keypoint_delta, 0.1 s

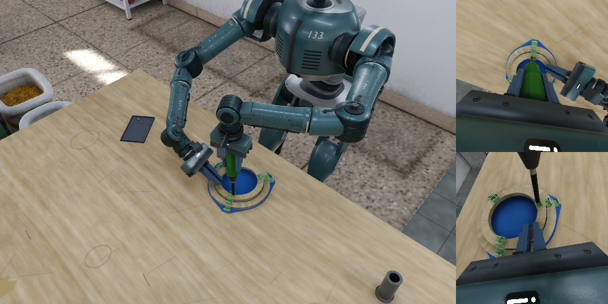R -65 959 808, 67 64 -38, -49 0 -87, 7. L -14 825 752, 0 100 0, -87 0 49, 33. Base. Camera 1759, -2 72 70, 100 3 0

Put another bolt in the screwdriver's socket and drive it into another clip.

R500502500502502505497502497 L500504500529500484471500516
